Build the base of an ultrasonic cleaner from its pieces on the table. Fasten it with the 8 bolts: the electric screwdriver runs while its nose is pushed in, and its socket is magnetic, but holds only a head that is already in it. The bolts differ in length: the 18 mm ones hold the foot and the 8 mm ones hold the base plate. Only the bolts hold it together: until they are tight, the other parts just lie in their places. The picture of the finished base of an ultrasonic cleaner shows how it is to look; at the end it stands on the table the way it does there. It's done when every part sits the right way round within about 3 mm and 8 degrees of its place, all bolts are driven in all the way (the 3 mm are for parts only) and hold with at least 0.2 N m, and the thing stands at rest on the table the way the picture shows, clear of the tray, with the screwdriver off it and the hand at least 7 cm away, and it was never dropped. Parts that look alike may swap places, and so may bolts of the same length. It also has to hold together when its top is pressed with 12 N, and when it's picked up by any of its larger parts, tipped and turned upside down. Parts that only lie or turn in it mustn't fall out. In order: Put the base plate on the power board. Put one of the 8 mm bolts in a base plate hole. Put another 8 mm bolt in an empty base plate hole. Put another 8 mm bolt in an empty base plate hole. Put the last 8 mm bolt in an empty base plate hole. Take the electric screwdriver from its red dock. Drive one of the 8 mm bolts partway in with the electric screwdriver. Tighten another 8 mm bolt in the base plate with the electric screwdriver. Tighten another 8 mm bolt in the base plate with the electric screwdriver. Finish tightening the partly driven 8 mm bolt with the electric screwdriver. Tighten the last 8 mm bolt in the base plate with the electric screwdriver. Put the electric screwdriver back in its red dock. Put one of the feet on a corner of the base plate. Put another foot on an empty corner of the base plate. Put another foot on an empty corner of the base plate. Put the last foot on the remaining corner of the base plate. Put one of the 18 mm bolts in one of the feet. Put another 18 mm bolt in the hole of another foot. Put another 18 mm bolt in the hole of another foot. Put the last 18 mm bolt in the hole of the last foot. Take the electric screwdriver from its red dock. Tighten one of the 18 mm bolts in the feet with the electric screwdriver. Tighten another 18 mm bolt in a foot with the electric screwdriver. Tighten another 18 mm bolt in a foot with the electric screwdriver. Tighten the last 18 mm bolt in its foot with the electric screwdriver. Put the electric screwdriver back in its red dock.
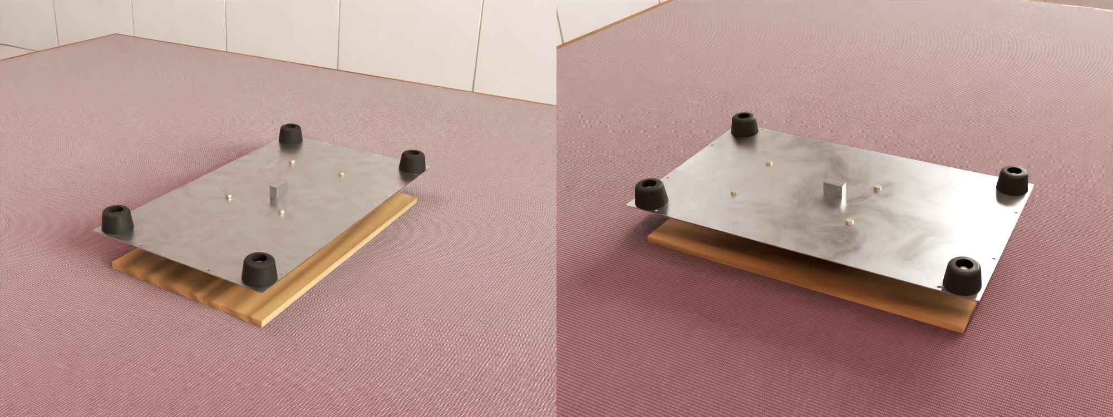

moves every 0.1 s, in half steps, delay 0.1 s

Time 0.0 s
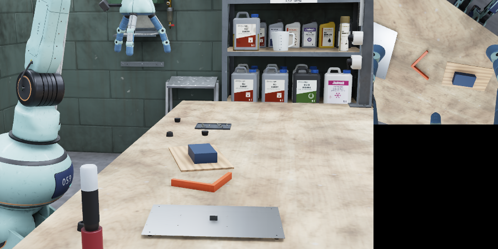C512 R466526611499600499518501598142t500418647i571541647m429541647e402471668

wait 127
B501499500
B507493500
B516484500
B524477500
B528473500
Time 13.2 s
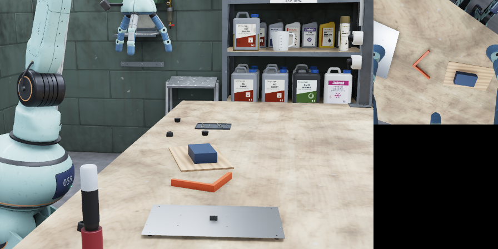C512 R469526606499600499518501598142t500418647i571541647m429541647e407471661

B526474500
B521480500
B513488500
hold
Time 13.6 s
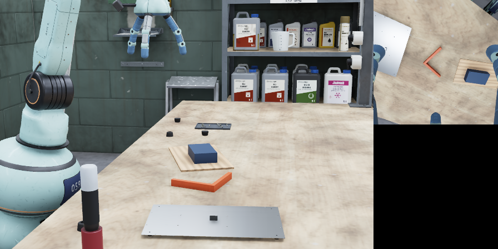C512 R478526593499600499518501598142t500418647i571541647m429541647e414471651

hold
hold
hold
hold
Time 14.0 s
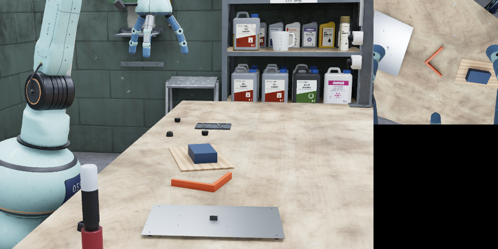C512 R478526594499600499518501598142t500418647i571541647m429541647e414471651

hold
hold
hold
hold
hold
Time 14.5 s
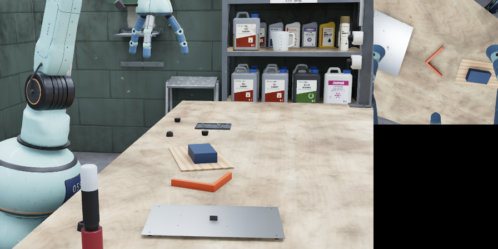C512 R478526593499600499518501598142t500418647i571541647m429541647e414471651

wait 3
R500502502t500507500i494497500m506497500
R502508510500504500500t500512500i490494500m510494500
R507518520500510500500t500511500i490494500m510494500
R514532535500516500500t500504501i497498501m503498501
R520544551500522500500t500512503i483490503m517490503
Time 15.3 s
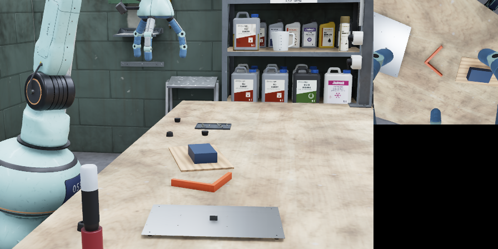C512 R480530598499600499525501597124t500430647i561535647m439535647e413470652

R525554565500528500500t500526502i466480500m534480500
R527560573500532500500t500534499i455474494m545474494
R527562575500534500500t500529495i464480490m536480490
R527562575502532498500t500479497i527516498m473516498
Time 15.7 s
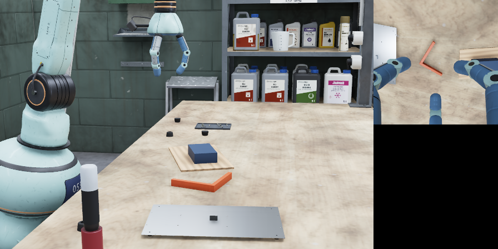C512 R486543613499600498546502589040t500462648i520512644m480512644e411470655

R529562575502532498500
R529564577502534498500
R527564575502534500500i516509498m484509498
R525566575502534500500
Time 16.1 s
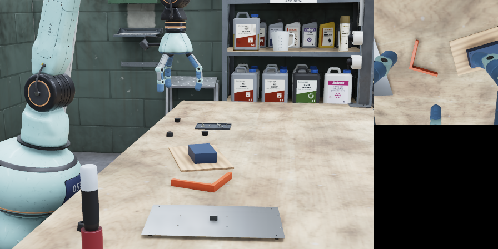C512 R492557629499600498567502574117t500433647i557533647m443533647e413470654

R527566573500532498500
R529564573500532498500
R529562575502534498500
R529560575502532500500
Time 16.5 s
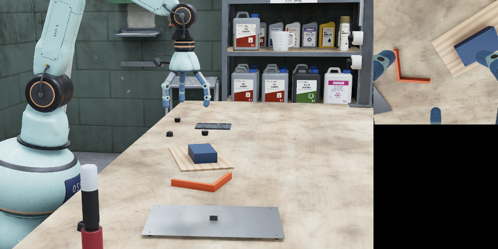C512 R499571645500600498583502556120t500432646i559534647m441534647e420472654

R531562575502532500500
R531564573502532498500
R529564571502532498500
R527562569502532498500
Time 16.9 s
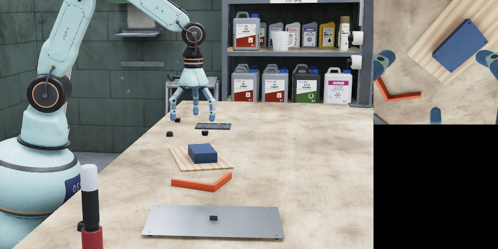C512 R505585662499600498594501534120t500432646i559534647m441534647e431477657

R527558565502530498500
R524550555502524500500
R518534537502518500500
R509520524502512498500
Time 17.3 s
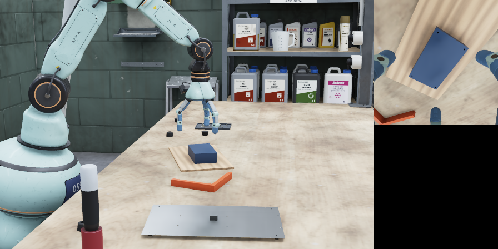C512 R510596674500600499599501515120t500432646i559534647m441534647e441482661

R502508510
R500502504500500500500
hold
hold
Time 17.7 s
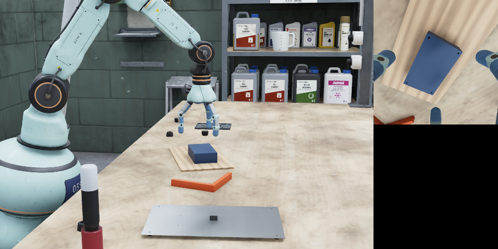C512 R510596675500600499599500514120t500432646i559534647m441534647e442482661

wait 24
R500500494500502500500t500513500i492495500m508495500
R501500484500506500500t500516500i490494500m510494500
R501502468500510500500t500513500i490494500m510494500
R502504448500518500500t500505500i490494500m510494500
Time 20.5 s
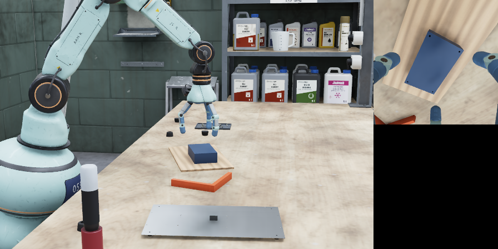C512 R511596673500600499599500511100t500444647i551529647m449530647e442482660

R505504430500526500500i490494500m510494500
R506504414500532500500t500502500i490494499m510494499
R506506406500534500500t500505500i490494495m510494495
R504506404498536500500t500508500
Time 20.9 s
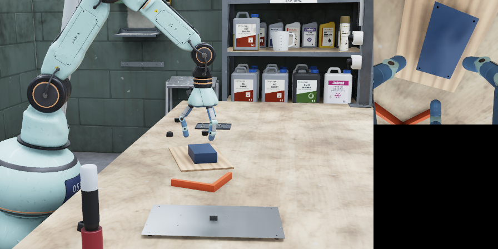C512 R511597656500600500600500490080t500448647i540523646m460523646e442483655

R502506404498536500500t500511495i494497494m506497494
R502506402498536500500t500508496i498499500m502499500
R502506400498536500500t500510499i487493494m513493494
R502506402500536500500t500517499i479488490m521488490
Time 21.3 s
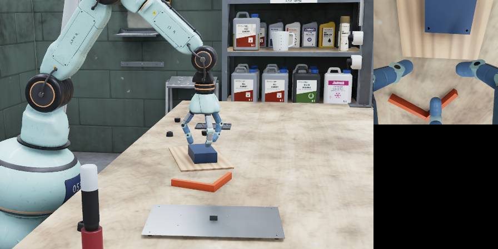C512 R512599635499600500593500463062t500459643i533519641m467519641e444484648

R502504404498536500500t500519497i478487487m522487487
R500504404498536500500t500512498i489494494m511494494
R500506404498536500500t500490497i517510507m483510507
R504506404498536498500t500485498
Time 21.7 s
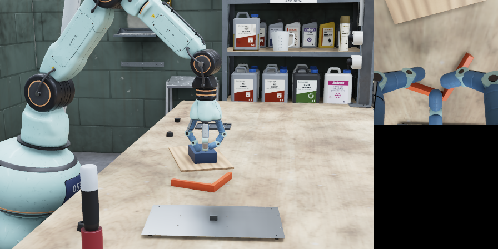C512 R512600614499600500580501440019t500477641i513507631m487507631e447488640

R506506402498536498500
R506506402500536500500t500495499
R506506404500534500500
R504506402498536500500
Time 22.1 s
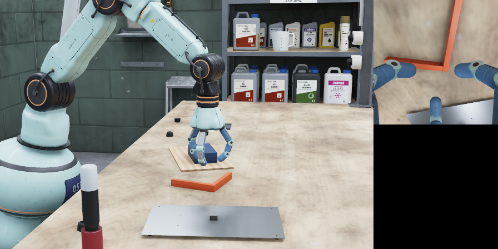C512 R513601592499600500560501420059t500462639i532519640m468519640e450494630

R504506402498536500500
R504506400498536500500
R504506402498536500500
R504504402498536500500
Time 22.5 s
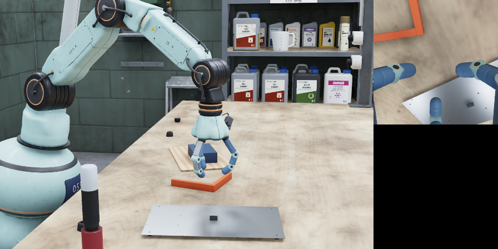C512 R513602570499600500536500407060t500462639i533519640m467519640e453504618

R504504404498534500500
R504504402498536498500
R504504408498536498500
R502504420500530500500
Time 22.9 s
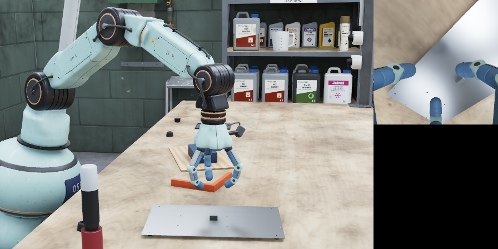C512 R514603549499600500509500400060t500462639i533519640m467519640e455517606

R503506436500524500500
R502506452498516500500
R501502472498508500500
R499500488
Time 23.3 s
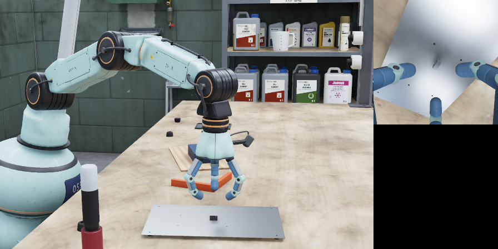C512 R514604537498600500493500400060t500462639i533519640m467519640e456529598

R500500498500502498500
hold
hold
hold
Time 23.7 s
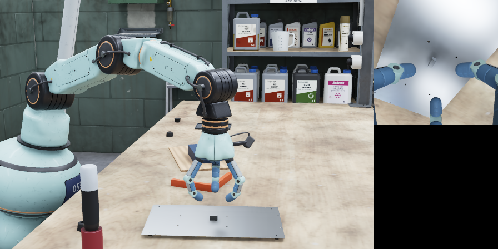C512 R514604536499600500492500400060t500462639i533519640m467519640e456529598

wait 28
R500502500t500503498i494497493m506497493
R500506498t500512493i490494493m510494493
R500514498i490494494m510494494
R498526500i493496498m507496498
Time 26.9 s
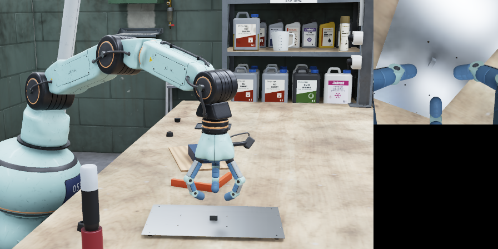C512 R514605536499600500492500400045t500469635i526515634m474515634e456530598

R500534502
R500534500t500502500
R500534500t500499502i499499499m501499499
R498534500t500498501i492495495m508495495
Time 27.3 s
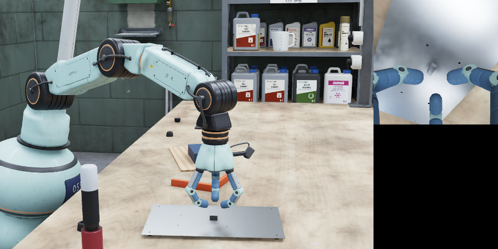C512 R514612536499600500492500400033t500474633i521512633m479512633e456532598

R498534502t500502500i499500500m500499500
R500528500t500503499i501501501m499501501
R500522500
R498512500
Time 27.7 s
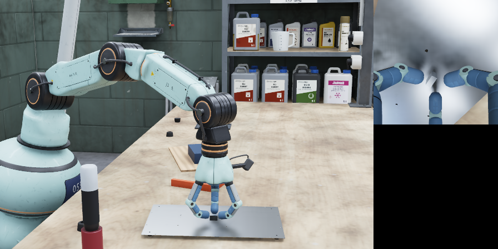C512 R514619536499600500492500400030t500476633i519511632m480511632e457534597

R498506500
hold
hold
hold
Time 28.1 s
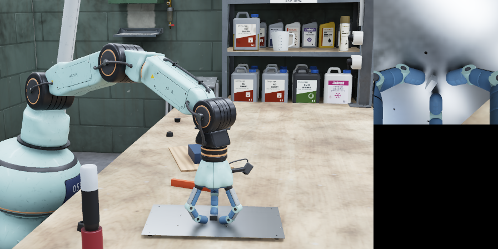C512 R514620536499600500492500400031t500476633i520512632m480512632e457534597

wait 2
Rt500505500i496497500m504497500
hold
Rt500505500i496497500m504497500
Rt500504500i496498500m504498500
Rt500503500i496498500m504498500
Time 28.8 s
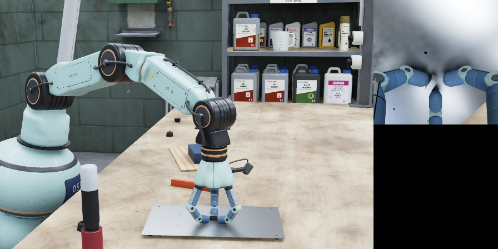C512 R514620536499600500492500400020t500482633i516509633m484509633e457534597

Rt500504500i496498500m504498500
Rt500498500i496498500m504498500
Ri496498500m504498500
Rt500498499i496498500m504498500
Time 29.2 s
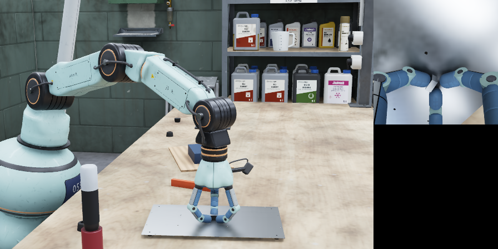C512 R514620536499600500492500400014t500482633i512507633m488507633e457534597

Ri496497500m504497500
Ri496497500m504497500
Ri495497500m505497500
Ri495498500m505497500
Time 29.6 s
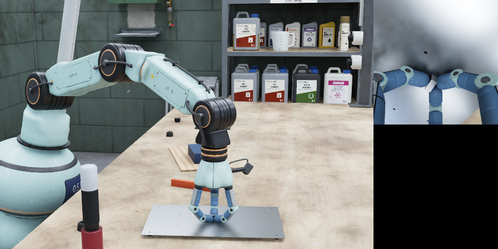C512 R514620536499600500492500400008t500481632i507504633m493504633e457534597

Rt500503499i498499498m502499498
Ri498499497m502499497
Rt500504499i497498497m503498497
hold
hold
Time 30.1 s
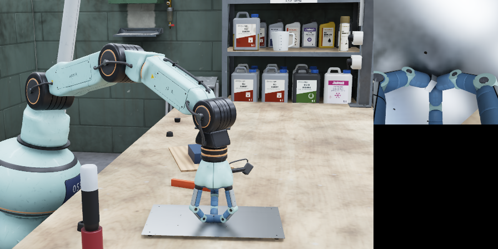C512 R514620536499600500492500400004t500484632i506504632m494504633e457534597

hold
Ri496498497
hold
hold
hold
Rm503498498
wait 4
Rt500504498i495497496m506497496
Rt500508496i490494492m510495492
Rt500511494i486492488m515492488
Rt500511493i485492487m515492487
Ri486491488
R500498500498500500500
R500494500
R500488500498500500500
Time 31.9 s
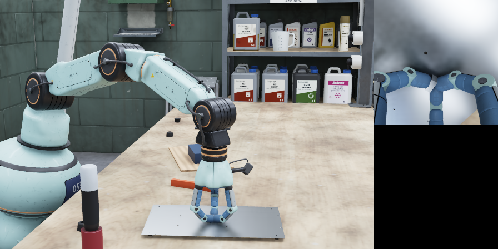C512 R514620536499600499492499400003t500484632i505504632m495504632e457534598

R500484500496500500500
R500480502
R500482502498500502500
R500486500498500502500
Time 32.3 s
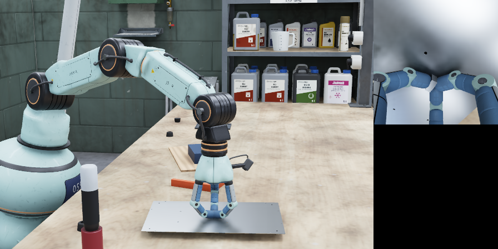C512 R514617536499600496492496400003t500484632i505504632m495504632e457531599

R502490500498500500500
R500492502
hold
hold
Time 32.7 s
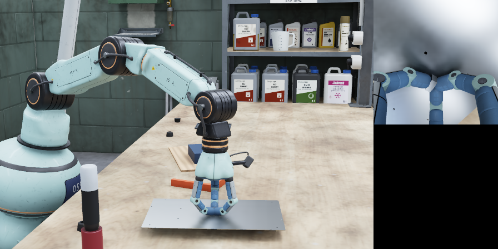C512 R514615536499600495492495400003t500484632i505504632m495504632e457530599

R500498500
hold
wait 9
R500496500
R500492500
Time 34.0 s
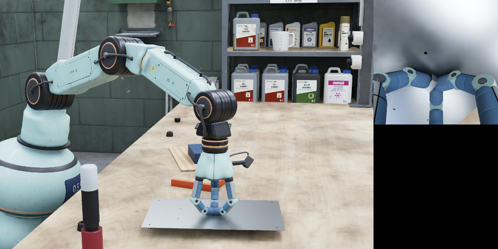C512 R514615536499600495492495400003t500484632i505504632m495504632e457530599

R500488500
R500482500
R498478502
R498476506500498500500
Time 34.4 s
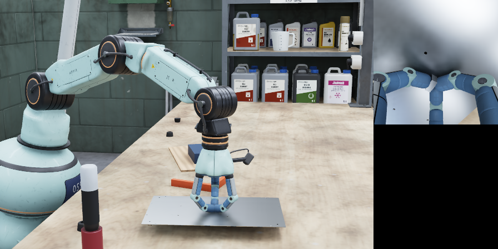C512 R514613536499600495492495400003t500484632i505504632m495504632e456529600

R501474512500494500500
R501472520500492500500
R497472530500490500500
R496470542500486500500
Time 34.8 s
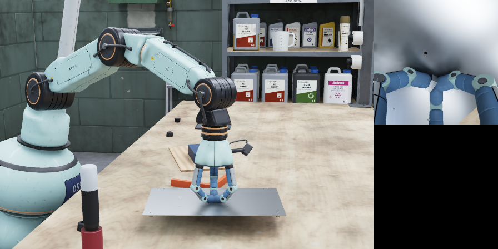C512 R514607541499600495499495400003t500484632i505504632m495504632e456522603

R496474550502482500500
R497480556502478502500
R497484564502476502500
R497488572502474500500
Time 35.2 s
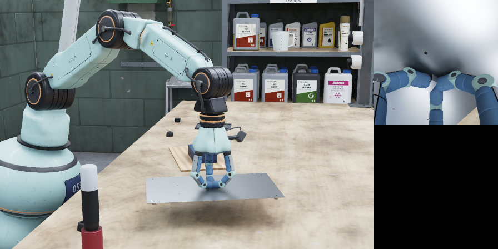C512 R513603552499600496514496401003t500484632i505504632m495504632e454511611

R497492576500472500500
R497494576500472502500
R495492574502472502500
R496492578502470500500
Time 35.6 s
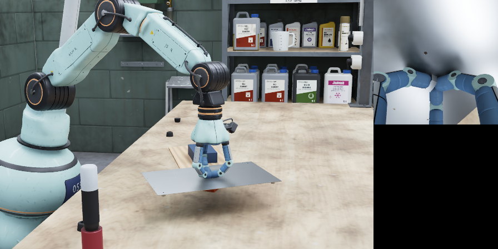C512 R512602569500600496535496406003t500484632i505504632m495504632e452501620

R496492578502470500500
R497492576502472502500
R499492576502472502500
R500494580502472500500
